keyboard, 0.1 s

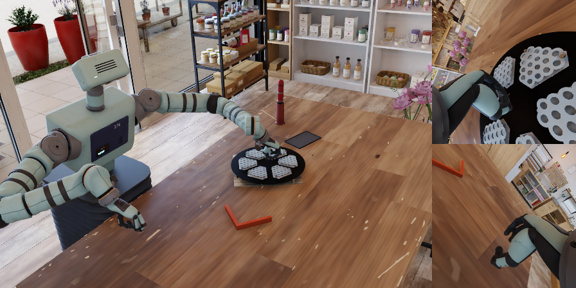R -313 860 1054, 0 100 0, 90 0 -44, 18, tips 14 18 91, 14 60 92, 5 36 62. L 165 961 1594, -12 98 15, -96 -7 -27, 0, tips 15 -34 90, 16 -45 91, 5 -37 57. Base. Camera 1007, -3 48 88, 100 7 0

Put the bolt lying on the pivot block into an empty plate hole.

L> r1 i2 e1
